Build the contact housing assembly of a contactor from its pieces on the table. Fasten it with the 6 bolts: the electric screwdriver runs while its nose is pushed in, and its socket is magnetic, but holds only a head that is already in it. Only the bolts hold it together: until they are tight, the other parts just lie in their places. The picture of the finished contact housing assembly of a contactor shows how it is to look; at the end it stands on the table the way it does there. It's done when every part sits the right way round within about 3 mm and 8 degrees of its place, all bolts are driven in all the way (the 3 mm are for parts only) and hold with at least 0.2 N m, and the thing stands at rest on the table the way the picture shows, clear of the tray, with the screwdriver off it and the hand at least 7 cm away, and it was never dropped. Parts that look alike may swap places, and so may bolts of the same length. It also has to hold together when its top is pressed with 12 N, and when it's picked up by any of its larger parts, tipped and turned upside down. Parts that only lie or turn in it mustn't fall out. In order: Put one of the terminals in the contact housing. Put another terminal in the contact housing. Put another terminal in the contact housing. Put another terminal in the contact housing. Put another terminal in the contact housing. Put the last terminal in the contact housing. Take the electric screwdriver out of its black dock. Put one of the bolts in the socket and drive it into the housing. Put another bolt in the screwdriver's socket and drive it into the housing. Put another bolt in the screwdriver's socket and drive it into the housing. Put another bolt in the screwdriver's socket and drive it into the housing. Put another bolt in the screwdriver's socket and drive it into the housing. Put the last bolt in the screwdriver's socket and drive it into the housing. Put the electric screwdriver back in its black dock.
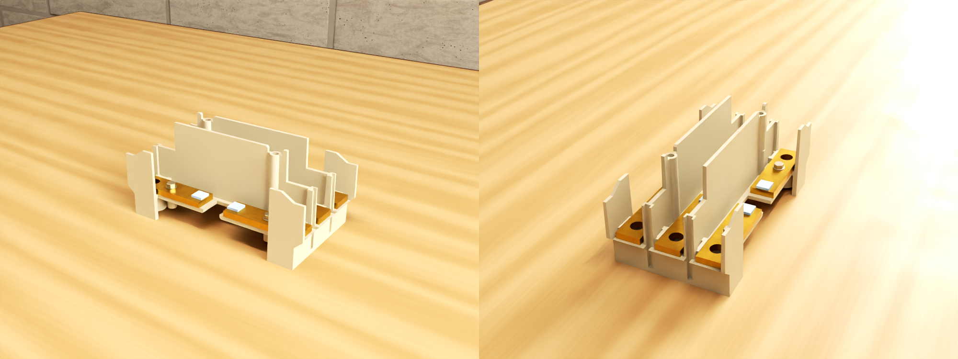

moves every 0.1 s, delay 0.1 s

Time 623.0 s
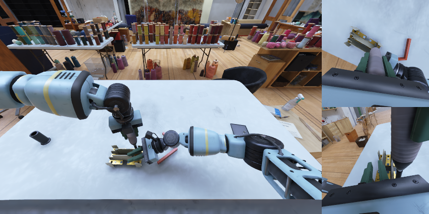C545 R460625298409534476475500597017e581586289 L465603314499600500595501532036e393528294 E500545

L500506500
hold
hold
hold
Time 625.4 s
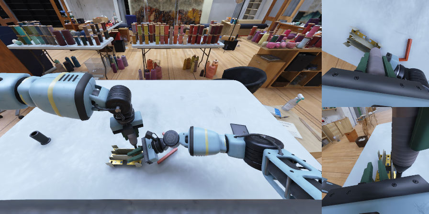C545 R460625298409534476475500597017e581586289 L465605314499600499595501532036e394529295 E500545

L500504500501500499500
hold
hold
L500504500
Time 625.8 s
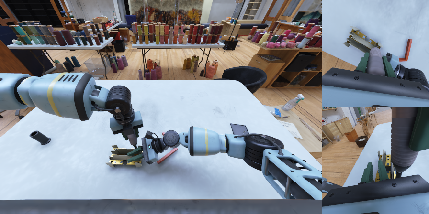C545 R460625298409534476475500597017e581586289 L465605314499600500594501533036e394529295 E500545

hold
hold
hold
hold
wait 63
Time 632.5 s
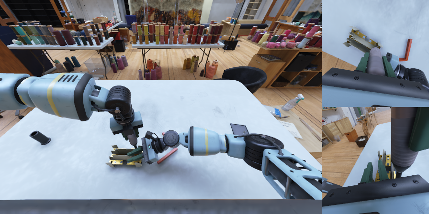C545 R460625298409534476475500597017e581586289 L465605314499600500595501532036e394529295 E500545

hold
hold
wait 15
L500502500
L500501500
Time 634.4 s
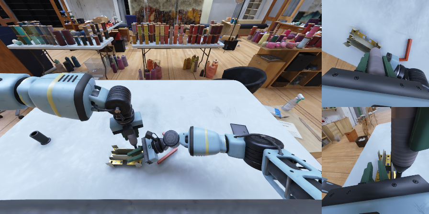C545 R460625298409534476475500597017e581586289 L465605314499600500595501532036e394529295 E500545

L500499501
L500494501
L501487501
R500499500 L501478500
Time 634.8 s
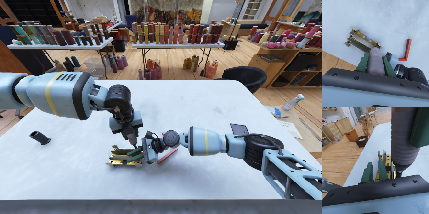C545 R460625298409534476475500597017e581586289 L465604314499600500595501532036e394529295 E500545

R500496500 L501471499
R503490501502499500503 L500468500
R509485502505498500500 L501467503
R518485505510496499496 L503469511
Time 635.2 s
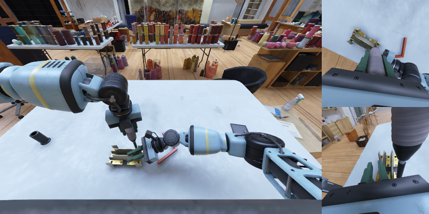C545 R460623298409534476474499597017e582584290 L465593314500600500595500532036e393524293 E500545

R529491508517493498500 L507471521e512486503
R539498510524490498500 L510474528
R546502512528487497500e531483493 L510478532
R549503513529485497500 L508482529
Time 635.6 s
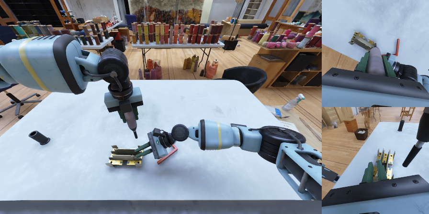C545 R472618300412542477465477591013e592576290 L468580321500600500595500532036e397517293 E500545

R550505512528484497500 L504489521
R550508511528483496500e529488487 L501496511
R549505514528482497500
R550506512526481496500 L500498501
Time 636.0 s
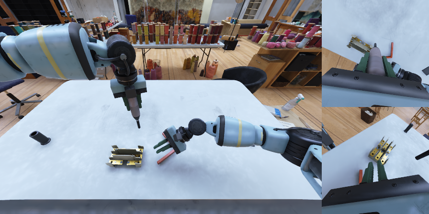C545 R494621307420556479445445562013e605571285 L470576331500600500595500532036e402517296 E500545

R552507511526480496500e524488485
R551506511526479496500
R549508511524478495500
R547508513523477495500
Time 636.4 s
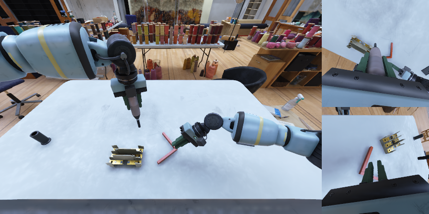C545 R516624312429569482429432518013e616566279 L470576332500600500595500532036e402517296 E500545

R547508516523476495500
R549508515522475495500e512491491
R549507512521474494500
R549506511520474494500
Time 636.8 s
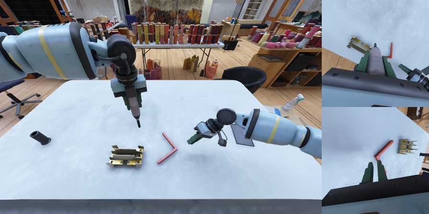C545 R537627318441579484427439469013e622563274 L470576332500600500595500532036e402517296 E500545

R550507512519473494500
R551508513518473494500
R551507514517472493500e507492493
R550507514515471493500
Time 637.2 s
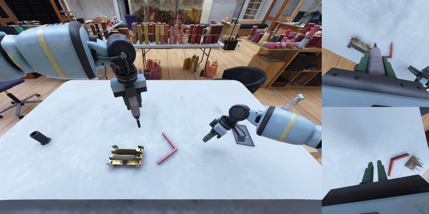C545 R556629322452587488441458432013e626560269 L470575332500600500595500532036e402517296 E500545

R549506514514471493500
R549506513514471493500
R550505515513470492500
R552506515511470491500e501495501
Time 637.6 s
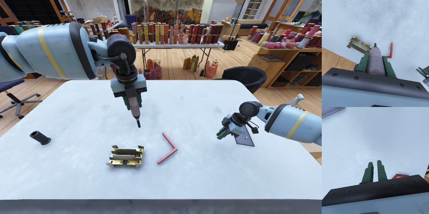C545 R580633329468594492478484404013e628558266 L470576332500600500595500532036e402517296 E500545

R552505514510469491500
R552504513509469491500
R550503512508469491500
R547504512506470491500
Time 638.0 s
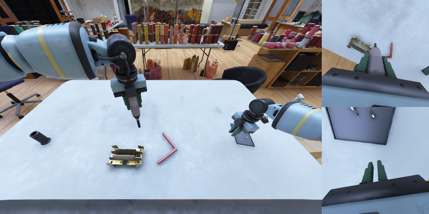C545 R600634334481598495517498401013e629557266 L470576331500600500595500532036e402517296 E500545

R546506513505472491500
R539510512504477493500
R530514508503485495500e495503506
R519514505502492497500
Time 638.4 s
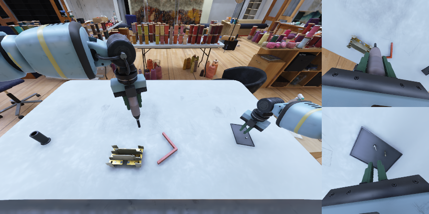C545 R621637340496600499556501417013e628558268 L470576332500600500595500532036e402517296 E500545

R510511503
R504508502
R501503501500500500500
hold
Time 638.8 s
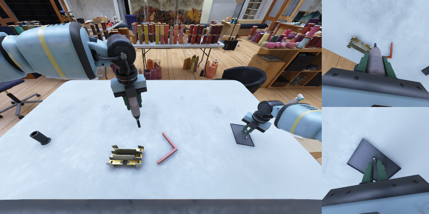C545 R628643342499600500565501424013e626560270 L470576332500600500595500532036e402517296 E500545

hold
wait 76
R500501500
R500502501
R500504501
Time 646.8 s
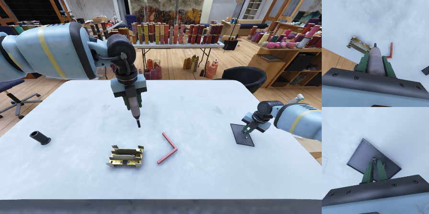C545 R628643342499600500565501424013e626560270 L470576332500600500595500532036e402517296 E500545

R500506500
R500507499500500499500
R500505499
R500504499
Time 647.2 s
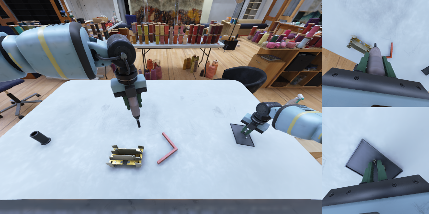C545 R628646342500600500565500424013e625561271 L470576332500600500595500532036e402517296 E500545

hold
hold
R499500500500500500487
hold
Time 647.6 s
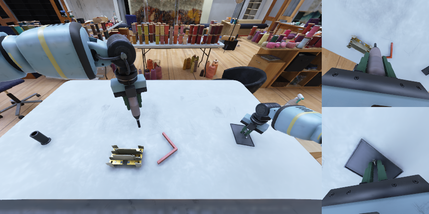C545 R628646342500600500565500424011e625562271 L470576332500600500595500532036e402517296 E500545

R500501500
hold
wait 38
R500499500
R500496500
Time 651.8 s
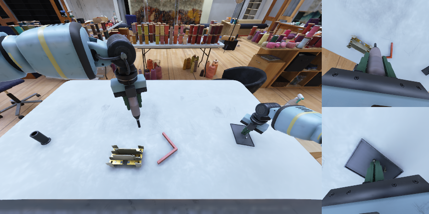C545 R628646342500600500565500424003e625562271 L470576332500600500595500532036e402517296 E500545

R498491500500501501500
R493487499500506502500
R485486498499512504500
R474489497498519507500
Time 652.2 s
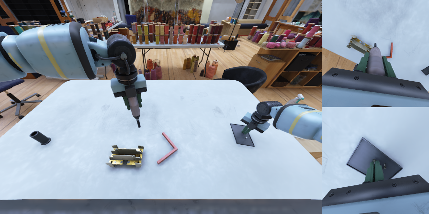C545 R627643342499600500562501422003e626560270 L470576332500600500595500532036e402517296 E500545

R466493497497525509500
R461496498497529510500e501499499
R459497497496530511500
R459497496494530511500
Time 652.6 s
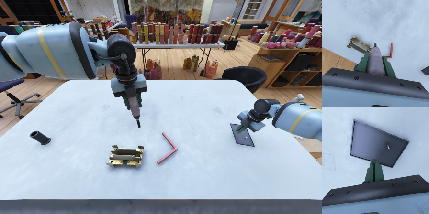C545 R613639341486599499531503405003e627559269 L470576332500600500595500532036e402517296 E500545

R459497496493530511500
R458496497492530511500
R458495497490529511500e499501502
R458495497489529512500
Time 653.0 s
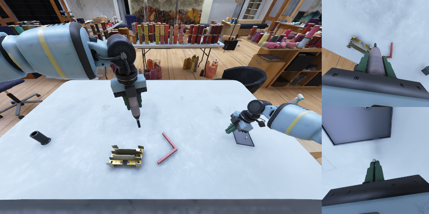C545 R595638340470595499486495401003e627561268 L470576332500600500595500532036e402517296 E500545

R458494497488528511500
R459494496487528511500
R459495496486527511500
R461495497485527511500e495503503
